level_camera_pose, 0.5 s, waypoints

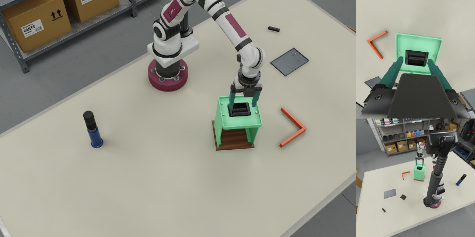R 226 1143 795, 1 100 1, -99 1 -11, 68. Camera 2135, 0 84 54, 100 0 0
R557786449501600501401501489068

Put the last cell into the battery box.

R565779473509599513419515443068
